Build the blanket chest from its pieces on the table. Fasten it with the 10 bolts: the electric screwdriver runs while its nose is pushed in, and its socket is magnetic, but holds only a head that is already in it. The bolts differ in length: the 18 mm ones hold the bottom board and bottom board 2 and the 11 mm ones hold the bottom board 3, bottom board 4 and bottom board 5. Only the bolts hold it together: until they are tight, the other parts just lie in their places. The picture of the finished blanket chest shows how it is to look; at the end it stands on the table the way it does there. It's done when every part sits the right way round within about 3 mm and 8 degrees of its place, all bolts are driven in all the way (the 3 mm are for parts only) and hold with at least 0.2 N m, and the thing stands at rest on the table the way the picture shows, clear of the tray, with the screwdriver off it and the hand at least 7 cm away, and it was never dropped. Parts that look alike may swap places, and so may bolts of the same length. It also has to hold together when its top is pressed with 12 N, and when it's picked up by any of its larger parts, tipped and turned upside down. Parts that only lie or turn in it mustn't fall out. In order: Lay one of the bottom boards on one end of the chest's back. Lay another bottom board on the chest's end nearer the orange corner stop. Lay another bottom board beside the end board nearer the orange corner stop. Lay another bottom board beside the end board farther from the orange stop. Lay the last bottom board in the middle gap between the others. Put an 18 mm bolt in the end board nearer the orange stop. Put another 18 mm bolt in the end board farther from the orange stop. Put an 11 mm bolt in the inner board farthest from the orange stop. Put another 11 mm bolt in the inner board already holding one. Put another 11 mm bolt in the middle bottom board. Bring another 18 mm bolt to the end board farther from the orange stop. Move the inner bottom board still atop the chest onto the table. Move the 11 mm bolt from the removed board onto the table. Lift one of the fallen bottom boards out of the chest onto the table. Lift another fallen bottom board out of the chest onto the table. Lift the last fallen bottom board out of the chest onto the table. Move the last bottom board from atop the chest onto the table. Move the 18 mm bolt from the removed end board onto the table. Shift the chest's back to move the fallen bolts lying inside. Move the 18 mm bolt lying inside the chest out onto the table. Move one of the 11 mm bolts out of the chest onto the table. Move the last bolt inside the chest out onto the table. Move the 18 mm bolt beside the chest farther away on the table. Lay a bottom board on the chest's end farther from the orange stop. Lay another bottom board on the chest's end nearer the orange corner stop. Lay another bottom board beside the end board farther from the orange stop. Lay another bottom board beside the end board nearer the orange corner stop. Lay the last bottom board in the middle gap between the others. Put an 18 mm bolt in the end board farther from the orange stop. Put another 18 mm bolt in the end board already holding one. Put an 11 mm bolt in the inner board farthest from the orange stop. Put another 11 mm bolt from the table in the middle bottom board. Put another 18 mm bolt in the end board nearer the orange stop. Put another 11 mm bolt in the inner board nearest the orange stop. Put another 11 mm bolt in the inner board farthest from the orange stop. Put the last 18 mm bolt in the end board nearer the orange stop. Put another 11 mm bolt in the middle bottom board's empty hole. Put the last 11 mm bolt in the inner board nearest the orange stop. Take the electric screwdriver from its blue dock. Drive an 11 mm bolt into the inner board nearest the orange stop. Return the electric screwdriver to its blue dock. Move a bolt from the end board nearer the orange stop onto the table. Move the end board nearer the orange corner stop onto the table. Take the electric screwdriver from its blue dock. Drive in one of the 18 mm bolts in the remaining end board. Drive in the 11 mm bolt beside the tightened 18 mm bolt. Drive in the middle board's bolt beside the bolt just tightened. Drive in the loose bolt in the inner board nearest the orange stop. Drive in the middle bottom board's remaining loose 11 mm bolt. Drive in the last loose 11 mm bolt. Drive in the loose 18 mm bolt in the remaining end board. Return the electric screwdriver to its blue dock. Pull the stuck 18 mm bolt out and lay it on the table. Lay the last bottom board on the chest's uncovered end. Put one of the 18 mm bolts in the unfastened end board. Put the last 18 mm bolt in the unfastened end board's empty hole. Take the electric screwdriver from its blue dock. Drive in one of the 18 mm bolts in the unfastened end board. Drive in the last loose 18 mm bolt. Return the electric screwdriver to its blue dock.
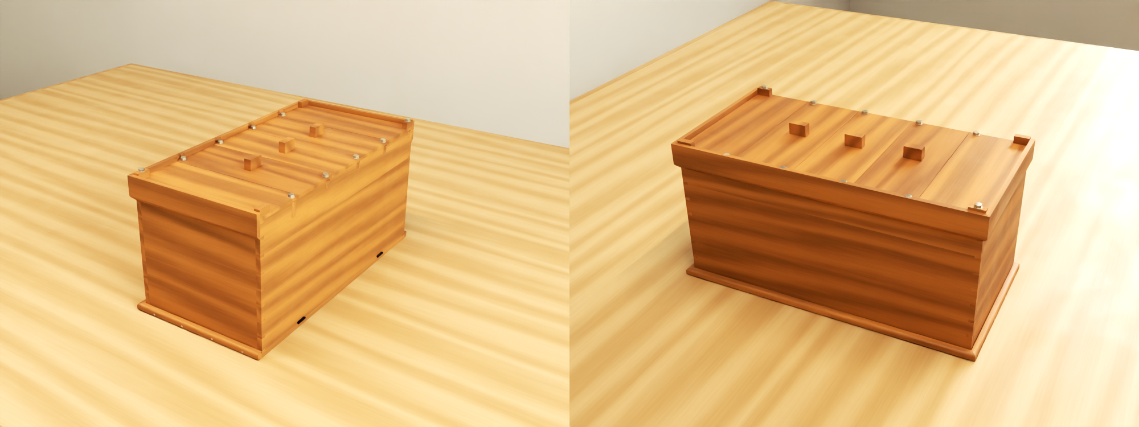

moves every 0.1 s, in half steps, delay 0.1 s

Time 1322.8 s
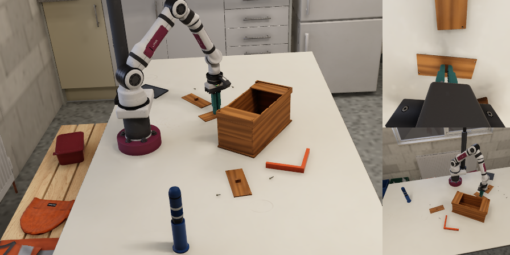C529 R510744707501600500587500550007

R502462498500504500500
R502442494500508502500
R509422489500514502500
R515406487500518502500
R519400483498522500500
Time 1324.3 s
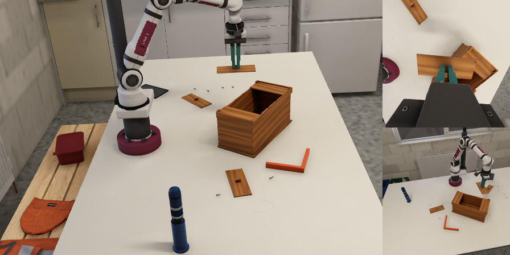C529 R533686688499600501600501493007

R573518446498548498500
R565548448498546498500
R554568455498544498500
R538574468500534498500
R527566479500524498500
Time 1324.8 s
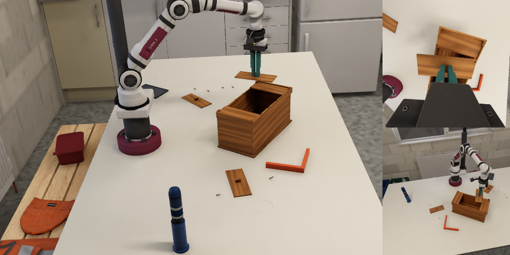C529 R549692675499600500588501453007

R515548489500516498500
R508530494
R504514498
hold
R500500500
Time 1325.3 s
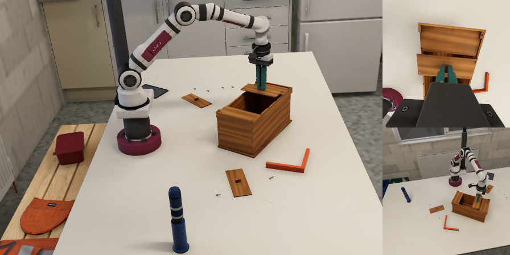C529 R553703672500600500582500442007

R500500500500502500500
hold
hold
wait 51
R500502500
R500506500
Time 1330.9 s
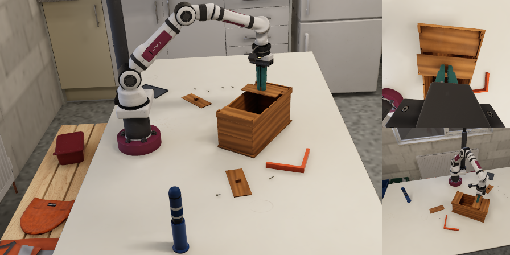C529 R553703672500600500581500442007

R500510498
R500514498
R502516500
R504516502
R506510502
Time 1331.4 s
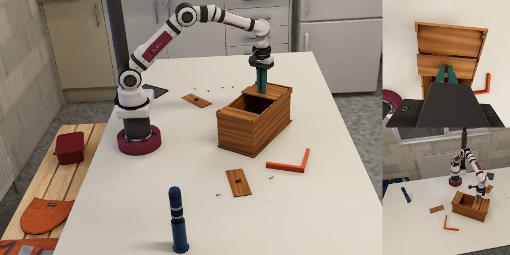C529 R553707672500600500581500442007

R506506502
hold
R504500500
hold
R502500500
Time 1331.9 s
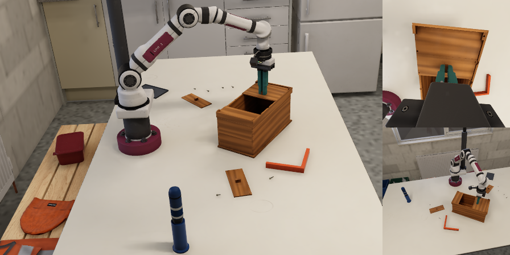C529 R554708672499600500581500442007

R502500500500500498500
hold
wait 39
R502500500500500500509
hold
R502500500500500498514
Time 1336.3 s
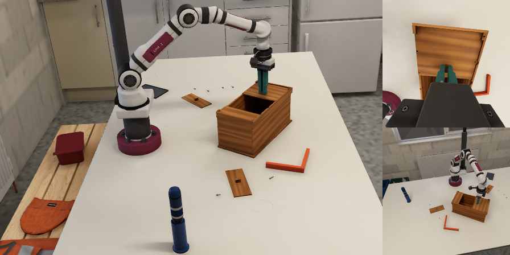C529 R554708672500600500581500442007

R502500500500500498505
R502498500
hold
R500500498
hold
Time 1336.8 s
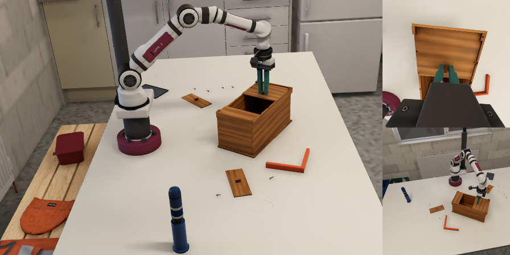C529 R555708672500600500581499442012

hold
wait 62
R500498500
R500492500
R500484500
R498474498500502500500
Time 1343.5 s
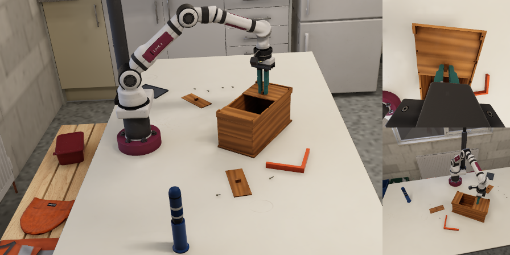C529 R555707672500600500581499442012

R493468488500506500512
R488462473500510502500
R482462455500516502500
R472468433500522500500
R465476414500526500500
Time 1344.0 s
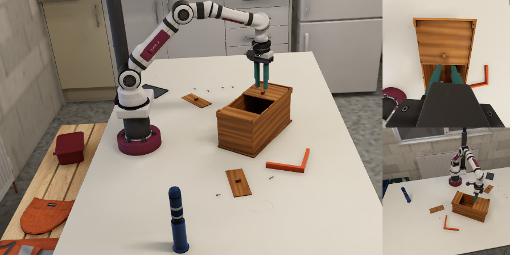C529 R552698665500600500576500435024

R463482404498526502500
R463490402498524502500
R463498402498522502500
R463506402498522502500
R465514402498522502500
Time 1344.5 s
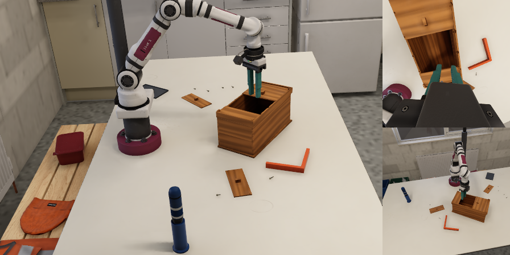C529 R542695640500600500560500420024

R464520400498520502500
R464522400498520500500
R465528402498520500500
R465534406498520502500
R467542408498520502500
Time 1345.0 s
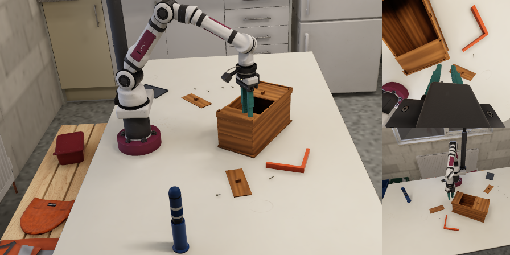C529 R533700615500600500544500410024

R469552412498520500500
R471562417498520500500
R472568423498520500500
R474572431498518500500
R477578439498518500500
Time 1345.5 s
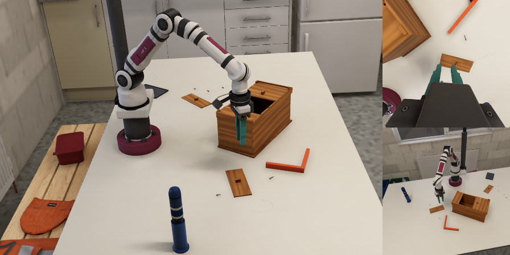C529 R525715594500600501527501404024

R481580445498518500500
R486578455498516500500
R490566466498512500500
R493546480498508500500
R495528490
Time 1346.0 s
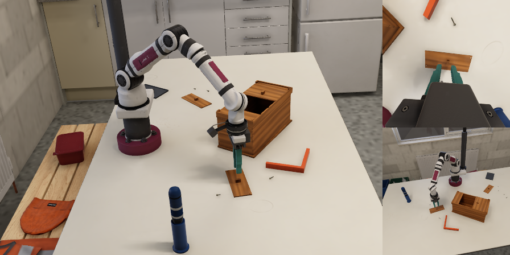C529 R521734582499600501514501401024

hold
hold
R500500500
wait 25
R500500500500500500496
R500504500
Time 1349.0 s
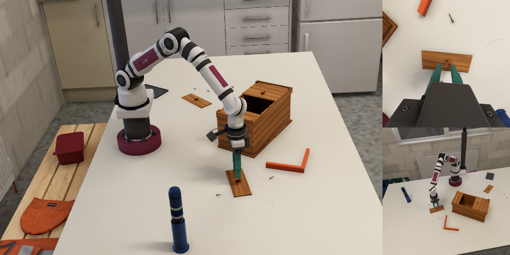C529 R521736581500600500513500401024

R500508500
R502516500
R502522500
R502526500
R502526498
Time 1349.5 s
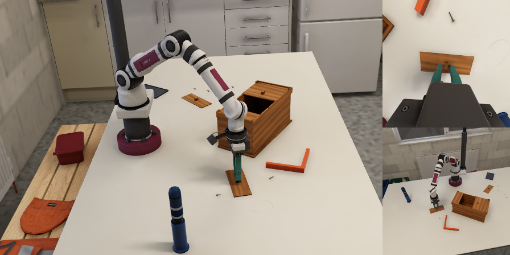C529 R521740581499600500513500401020

R502520498
R500512500
hold
hold
R500500500500500500480
hold
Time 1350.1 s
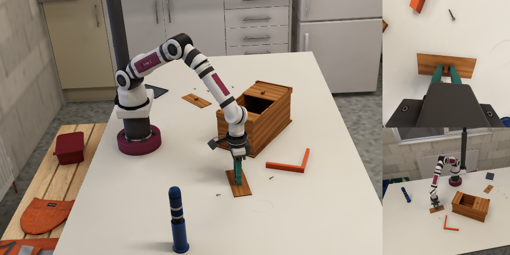C529 R521743581500600500513500401020

hold
hold
hold
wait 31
R502494500
R502484502
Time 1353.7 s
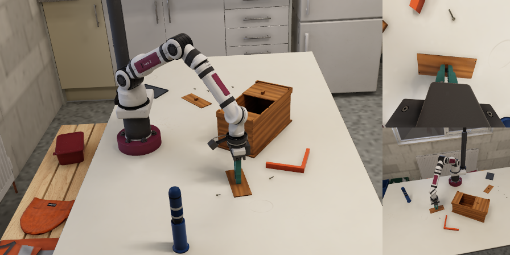C529 R521743581499600500513500401007

R502466504500498500500
R500448508500496500500
R503430516500492500500
R505416524502488500500
R508408534502484502500
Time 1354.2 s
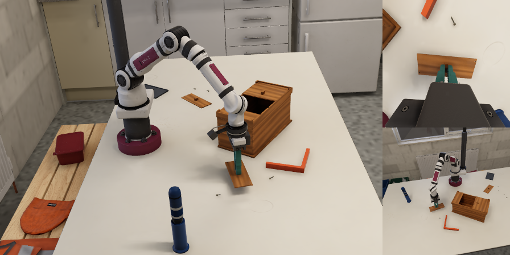C529 R522731584500600499518499402007

R510406545502482502500
R513410553500480502500
R515414559502478502500
R516422567502478500500
R516428573502478500500
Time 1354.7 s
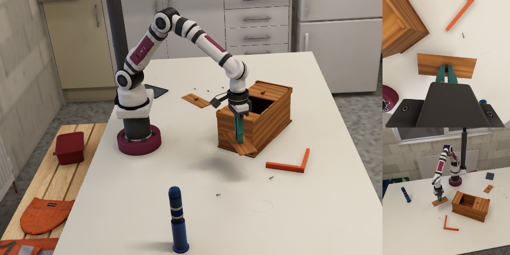C529 R525709595500600499532499405007

R516438581502476502500
R519446587502474502500
R519456595502474500500
R517468599502474500500
R520482603502470502500
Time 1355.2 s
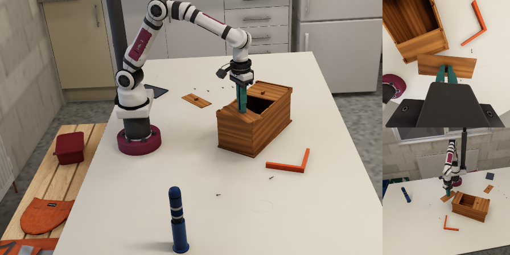C529 R529693616500600499552499415007

R522498605504468502500
R523516599504468500500
R523534589502468500500
R518544573502472500500
R511548553502476500500
